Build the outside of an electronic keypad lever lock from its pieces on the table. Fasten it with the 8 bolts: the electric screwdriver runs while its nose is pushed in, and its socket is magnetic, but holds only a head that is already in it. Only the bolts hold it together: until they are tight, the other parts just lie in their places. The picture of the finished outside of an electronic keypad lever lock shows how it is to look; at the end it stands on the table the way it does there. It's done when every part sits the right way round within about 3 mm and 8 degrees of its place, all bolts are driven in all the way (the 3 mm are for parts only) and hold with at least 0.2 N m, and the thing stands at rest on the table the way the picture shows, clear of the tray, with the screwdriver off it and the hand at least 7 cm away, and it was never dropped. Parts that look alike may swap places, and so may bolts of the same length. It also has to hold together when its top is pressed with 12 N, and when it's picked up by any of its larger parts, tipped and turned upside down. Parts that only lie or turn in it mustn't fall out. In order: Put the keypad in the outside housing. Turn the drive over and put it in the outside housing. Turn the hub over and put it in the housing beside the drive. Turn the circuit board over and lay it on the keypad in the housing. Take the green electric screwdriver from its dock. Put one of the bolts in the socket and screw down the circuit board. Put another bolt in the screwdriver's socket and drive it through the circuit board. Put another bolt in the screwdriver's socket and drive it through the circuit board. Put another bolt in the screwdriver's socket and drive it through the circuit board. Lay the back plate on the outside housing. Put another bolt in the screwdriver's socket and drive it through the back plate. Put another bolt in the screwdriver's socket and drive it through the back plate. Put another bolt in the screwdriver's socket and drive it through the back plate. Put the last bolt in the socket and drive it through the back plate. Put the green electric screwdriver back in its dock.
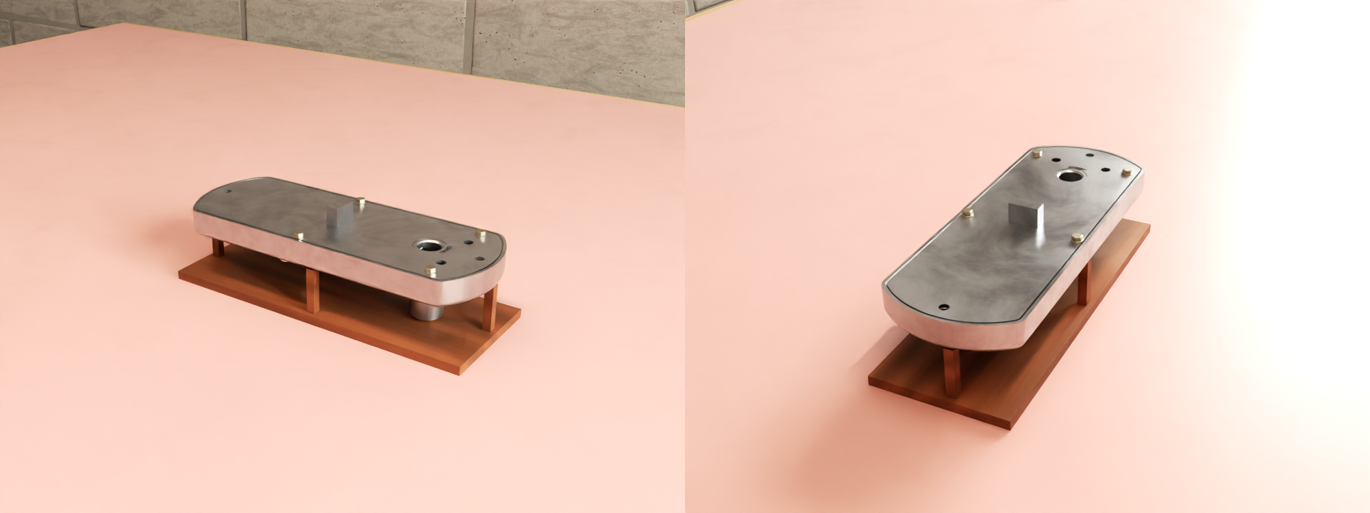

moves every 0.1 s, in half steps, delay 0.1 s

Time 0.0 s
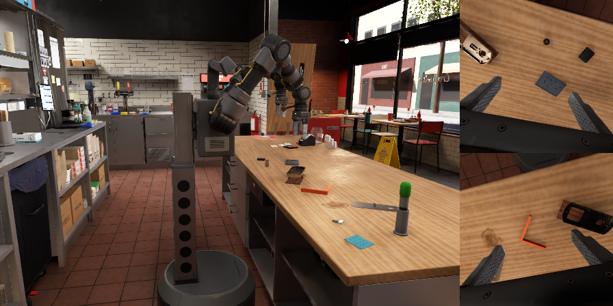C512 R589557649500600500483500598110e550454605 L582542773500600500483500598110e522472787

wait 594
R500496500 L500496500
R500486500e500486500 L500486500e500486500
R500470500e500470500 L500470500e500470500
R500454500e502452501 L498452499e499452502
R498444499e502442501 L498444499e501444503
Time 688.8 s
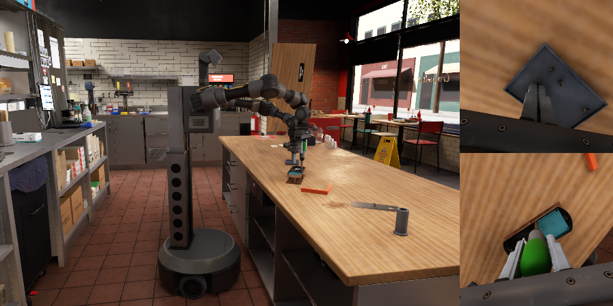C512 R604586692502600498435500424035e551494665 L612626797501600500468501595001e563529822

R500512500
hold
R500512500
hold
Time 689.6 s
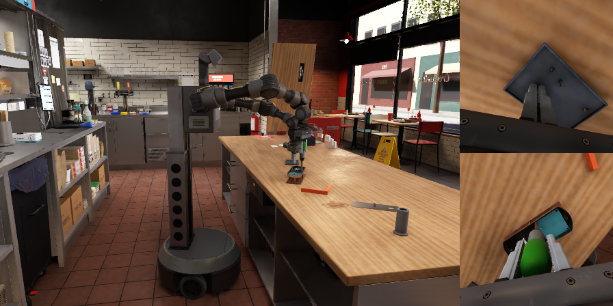C512 R604586692502600498435500424035e551494666 L612626797501600500468501595001e563529822

hold
R501512498
hold
hold
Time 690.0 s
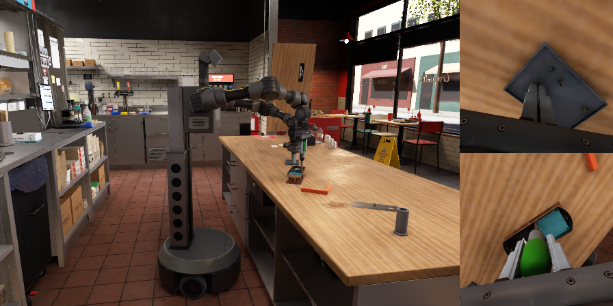C512 R604586692502600498435500424035e552497665 L612626797501600500468501595001e563529822

hold
hold
hold
hold
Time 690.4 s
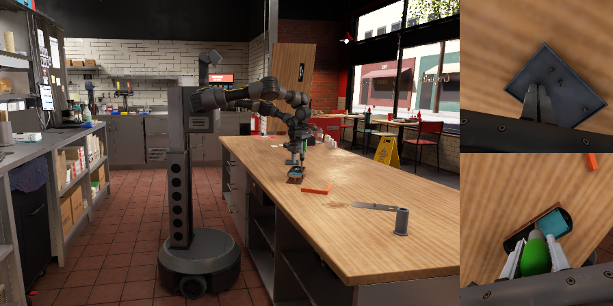C512 R604586692502600498435500424035e552497665 L612626797501600500468500595001e563529822

R500508500500498500500
R500506500500496500500
R500500500500492500500
R501494498502492501500
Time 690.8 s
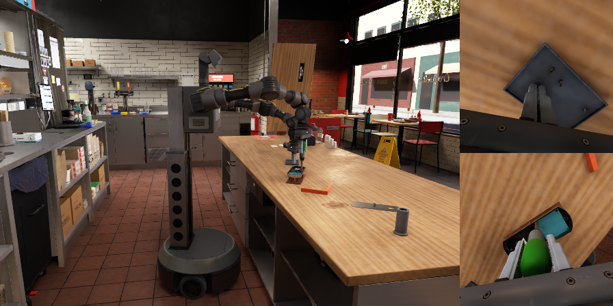C512 R604586692502600498436500423035e552497665 L612626797500600500468500595001e563529822

R499490497
R498490499
R500486500500498500500
R499486502
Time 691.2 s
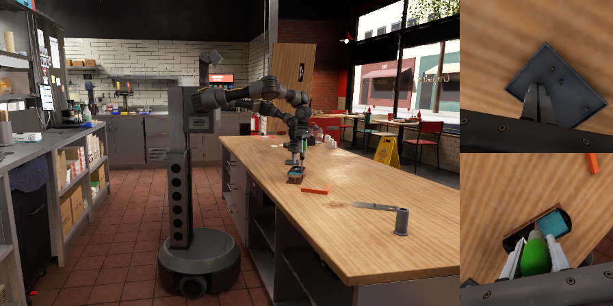C512 R604584692502600499438500421035e551496664 L613626797500600500468500595001e563529822

R499492502
hold
hold
hold
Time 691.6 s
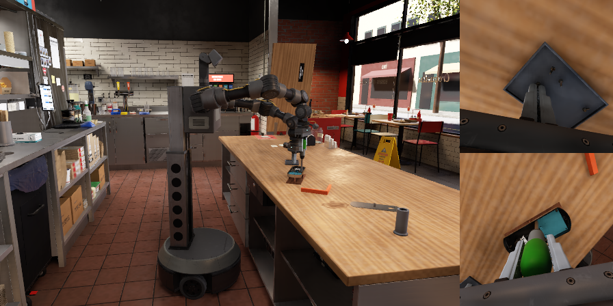C512 R604583692502600498439500421035e551495665 L612626797500600500468500595001e563529822

hold
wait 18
R500492500 L500496500
R498486499 L499490502
R500474500 L498482499497508501500
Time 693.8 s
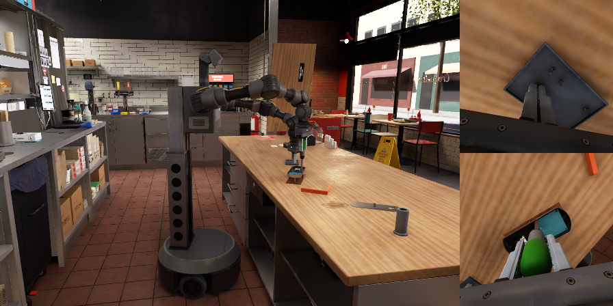C512 R604583692502600498439500421035e551495665 L612626797500600500468500595001e563529822

R500464500 L495474497496518500500
R500456504 L492472489491536500500
R495454509 L493474484485554499500
R492462518 L487480477480576496500
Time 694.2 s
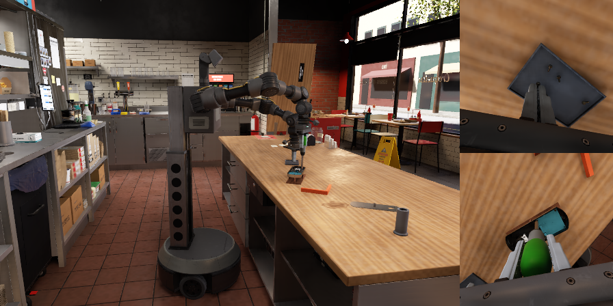C512 R604577692502600498439500421035e550491665 L612622796500600497479503598001e563526826

R490470526 L485484473475590491500e495474538
R487480536 L481488472474596488500
R487484541 L482490470473598483500
R483488543e494484527 L481494469471600477500
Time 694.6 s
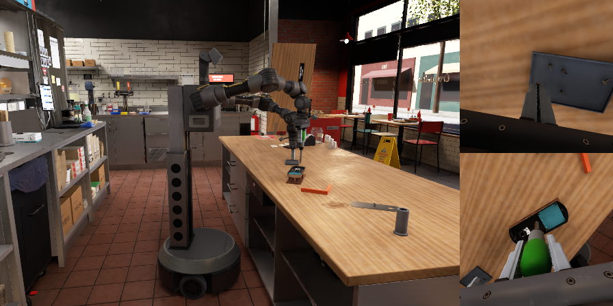C512 R602571697502600498439500421035e550486667 L609618791499598482536517592001e562520833

R483482543 L482488470472596473500e493484537
R482482545 L482488470471594470500
R483482543 L485486469471594466500
R482490540 L482494470471592461500
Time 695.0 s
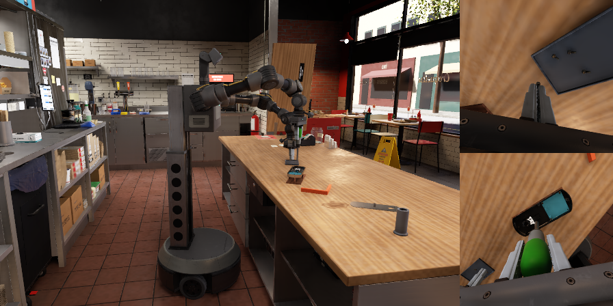C512 R599568706502600498439500421035e550482671 L606616785498593464588519544001e561518839

R484486541 L485492469469590456500e492508532
R485484544 L484490471470588451500
R483484543e494484528 L483488472472586448500e488518530
R483482543e492470532 L484482471469584444500
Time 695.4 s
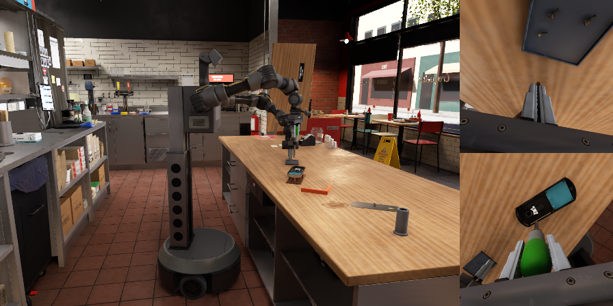C512 R596566714502600498439500421035e549482676 L603615779496585448598493482001e559519845

R482484540 L481488472468580441500
R482484540 L481490472468578437500e489520524
R483484543 L483488472469574433500
R482486545 L483488472469572428500
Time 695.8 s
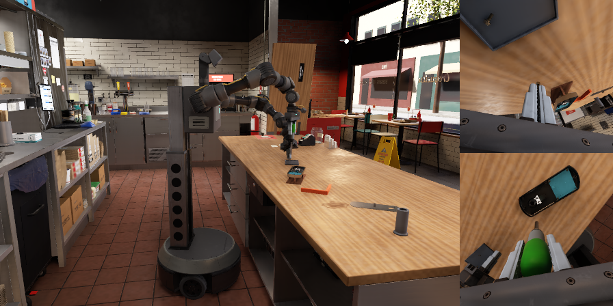C512 R593563723502600498439500421035e548478682 L599612773495574433564451441001e557522849

R482486545 L481486472467568427500e489524517
R481486542 L481486472469564424500
R482488540 L482486474468562421500
R483492539 L485486473469558419500e490532510
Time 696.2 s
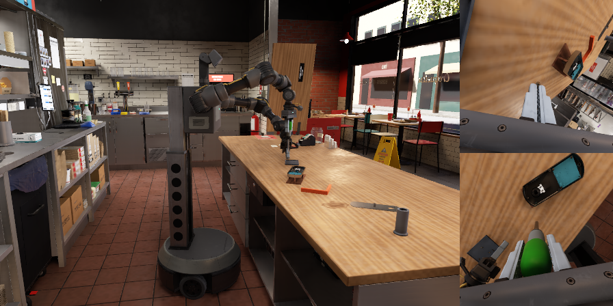C512 R589561731502600498439500421035e547477687 L596610768495561421500421439001e555526852

R485496540 L485486473467554415500
R489506533 L485486473466548413500
R492516523 L484486475467544411500
R497520510 L483486472468542412500e492536498
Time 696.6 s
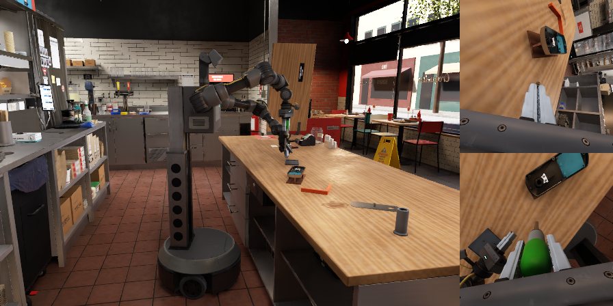C512 R586560739502600498439500421035e547477693 L593607762494546411436430468001e554532854

R499516502 L485486469468538412500
R501510498 L487488465471530420500
R500506500 L487492461476522432500
L488494450483514452500
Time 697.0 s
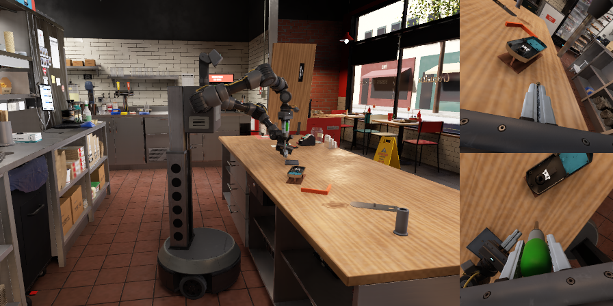C512 R586564740502600498439500421035e548479694 L590605757493530405403476499001e553539852

L490496440490508472500
L493498439495502488500
L496498445
L497500460
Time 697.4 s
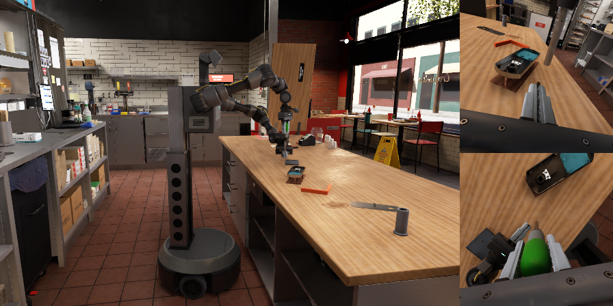C512 R586564740502600498439500421035e548479694 L588604746493524403400500507001e554543846

L498498474500500500500
L499500490
L498500495
L497500496
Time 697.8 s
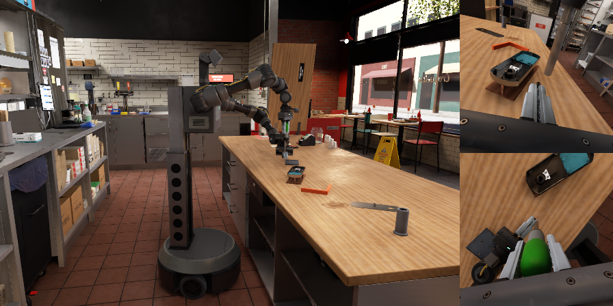C512 R586564740502600498439500421035e548479694 L588604740493523403400500507001e555544842

hold
hold
hold
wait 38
R503504499
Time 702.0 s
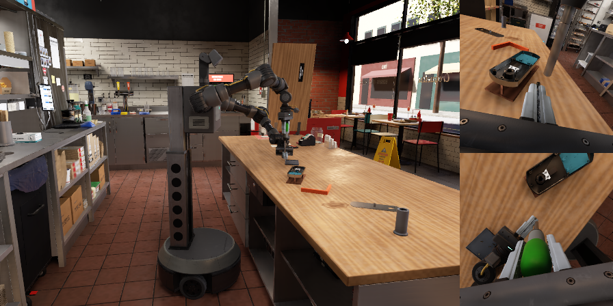C512 R586564740502600498439500421035e548479694 L588604740493523403400500507001e555544842

R508512498
R511518497499500502500
R510516499497500501500
R504512500 L500498500
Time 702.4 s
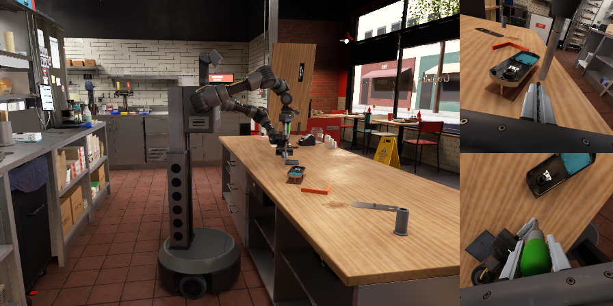C512 R588567740501600498439499421035e549481695 L588604740493524403400500507001e555544842

R500508500497500496500
R496506498500500496500
R495504497
R497504496503498499500
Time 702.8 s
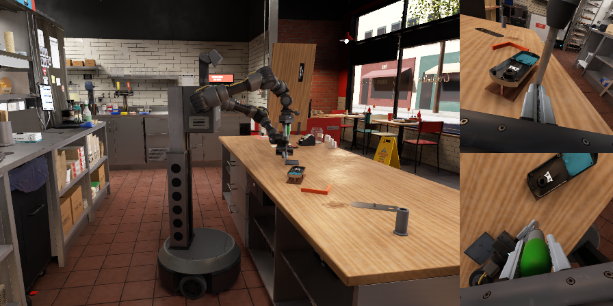C512 R588569740503600497439500421035e549483695 L588604740493524403400500507001e555544842

R501504498502492501500
R503502499501482503500e497494501
R500502500501472503500
R498502499500466500500
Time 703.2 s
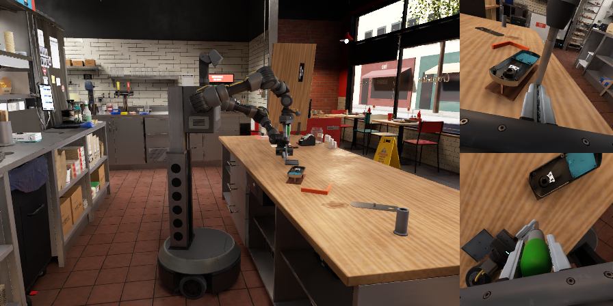C512 R588570739502600498446500416035e549482694 L588604740493524403400500507001e555544842

R498502499500466500500
R498500499500464500500
R500500500500464500500
R499500502500464500500
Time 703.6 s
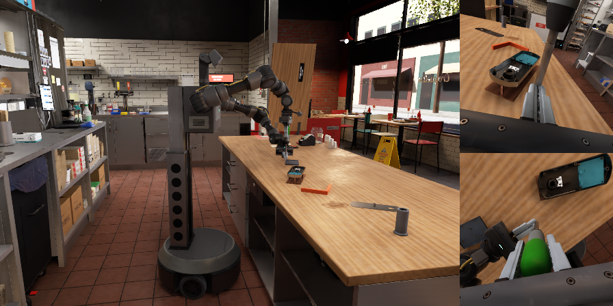C512 R588570739502600499467500406035e549481694 L588604739493524403400500507001e555544842

R500500500500464500500
R498500499501464498500
R498500499501464498500
R500498500500464500500
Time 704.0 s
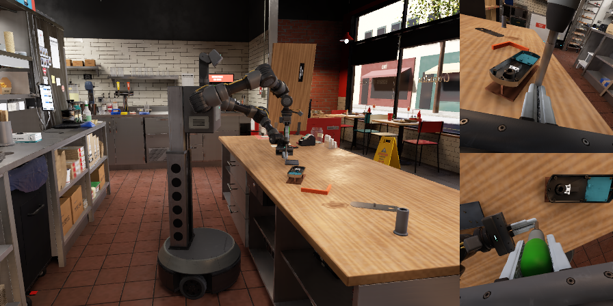C512 R588570740503600500492501400035e548479694 L588604740493524403400500507001e555544842

R499498502498464499500
R499498502500464500500
R499498502500464500500
R498498499500466500500
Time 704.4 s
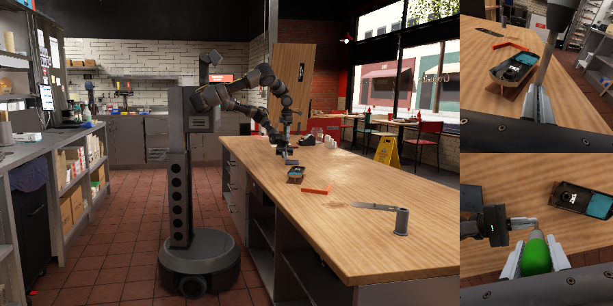C512 R588570740503600501517500401035e547478694 L588604740493524403400500507001e555544842

R498500499500466500500e494488506
R498500499500464500500
R500498500500464500500
R500498500500464500500
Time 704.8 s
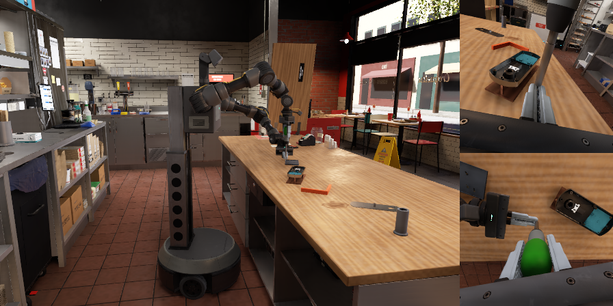C512 R588570740503600501540500408035e546476695 L588604739493524403400500507001e555544842

R500498500500464500500
R500500500500474500500
R500500500500494500500
R500500500500506500500
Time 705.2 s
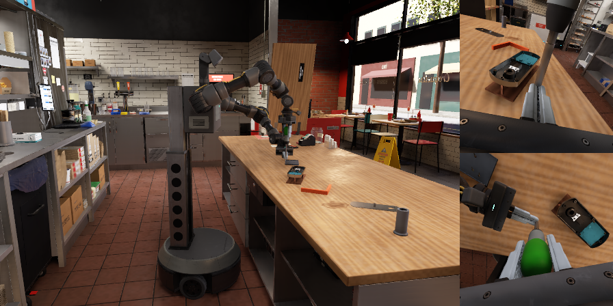C512 R588570740502600502558500418035e546475695 L588604740493524403400500507001e555544842

R498500499
hold
R498500499
hold
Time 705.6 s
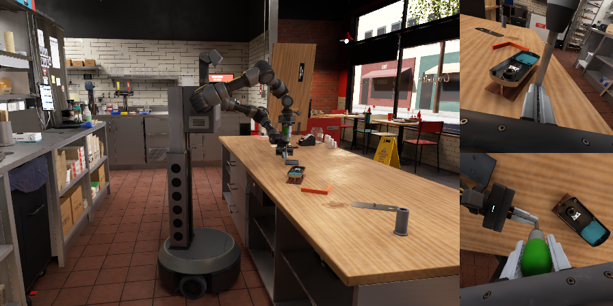C512 R588570740502600502555501417035e546475695 L588604739493524403400500507001e555544842

hold
hold
hold
hold
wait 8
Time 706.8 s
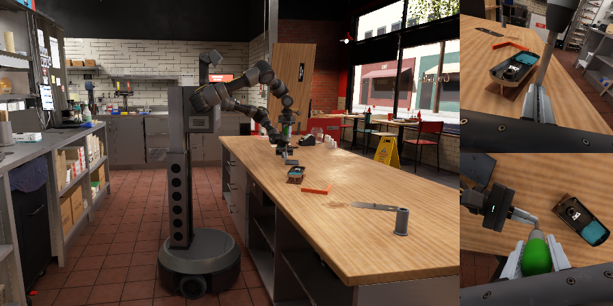C512 R588570740502600502555500417035e546475695 L588604740493524403400500507001e555544842

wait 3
L500500500500500500515
L500500500500500500510
hold
hold
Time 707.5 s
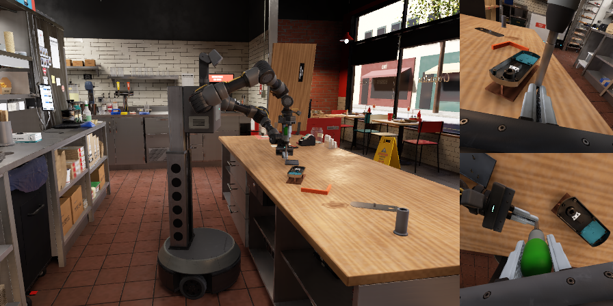C512 R588570740502600502555500417035e546475695 L588604739493524403400500507010e555544841

hold
R498494499 L498496508
R498492495 L499492518
R499488486 L499490536503500504500
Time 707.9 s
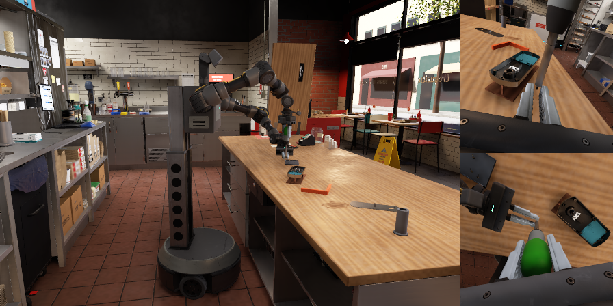C512 R588570740502600502555500417035e546475695 L588604740493524403400500507011e555544842

R498488471 L499488552507498508500
R496490454 L494486565515494518500
R493494439 L491480570524490527500e487440566
R491496429 L481480572534484537500e483432568
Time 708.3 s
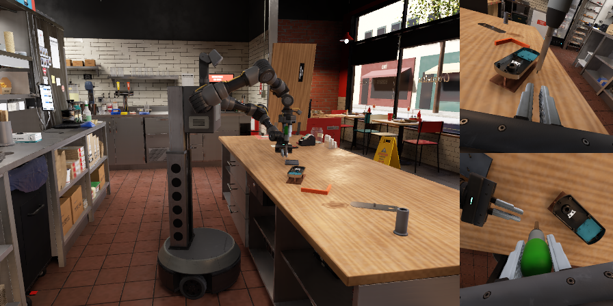C512 R588569735502600502555500417035e546473690 L588601749494528404400494505011e554538849

R490500426 L476484569541480545500
R490502426e497502430 L472486567546474548500
R493502425 L474488568548470549500e485428540
R494504424 L475488571547466547500
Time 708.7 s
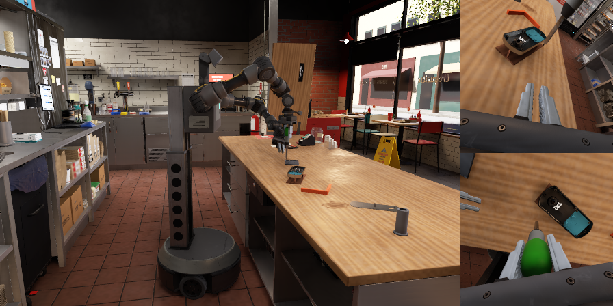C512 R586569720502600502555500417035e545471677 L584598763495550413407467486011e551523861

R494504424e494510428 L475486571547462544500
R493502425 L477484572547458539500e489432517
R494502424e491508433 L477484572548456538500
R494502424 L477484572548454533500
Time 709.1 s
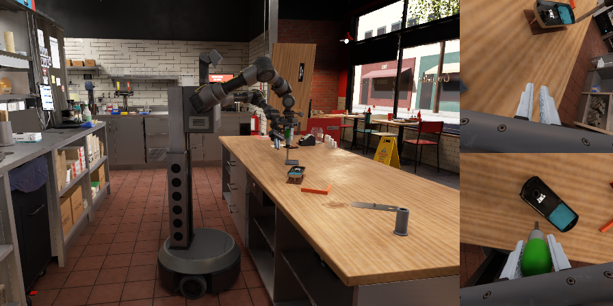C512 R585570705502600502555500417035e544473663 L579595777496573432428451451011e548510868

R498502426e483520436 L477482572547450530500
R497502430 L478476570546448525500
R494512435 L475480571547446523500
R494518449 L474480572547444519500e501458487
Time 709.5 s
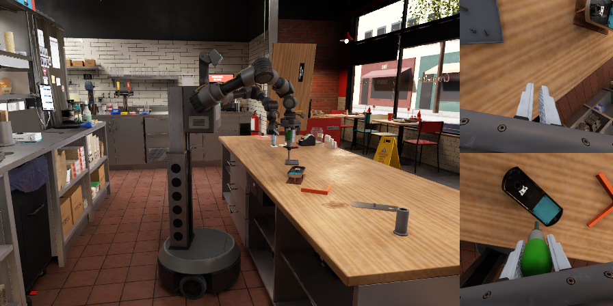C512 R584571691502600502555501416035e541476651 L574592791498590456461459418011e546499869

R496522466e498524471 L473480574545442513500
R497522485 L474486572541446509500
R500518496e505528487 L479494568538452505500
R500512500 L483506557530462503500
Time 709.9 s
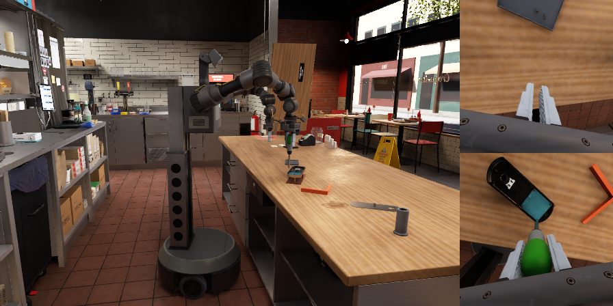C512 R584575683502600502555500417035e540480644 L569588806500599484499484401011e545492867

R500506500 L486514542520474502500
R500500500 L488518526511486501500
L491516516e503516504
L496512507
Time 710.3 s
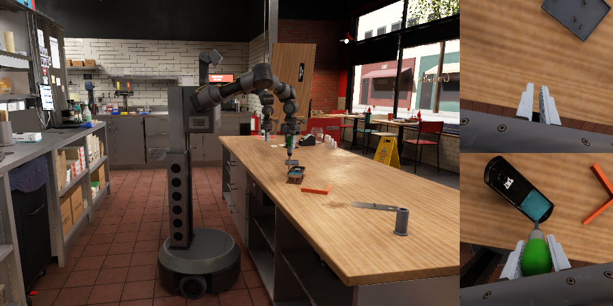C512 R584577683502600502555500416035e540482643 L566590815500600499519499402011e546490865

L498508504e500520509
hold
hold
R500498500
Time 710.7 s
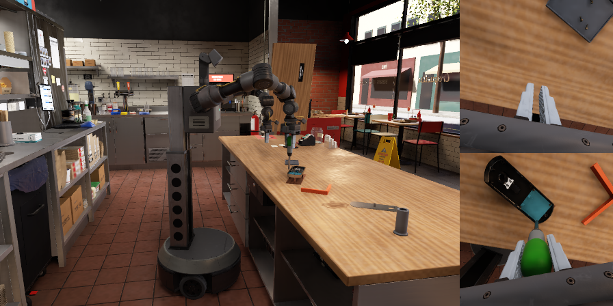C512 R584577683502600502555500417035e540482644 L565592816500600500519500402011e546494866

hold
hold
hold
hold
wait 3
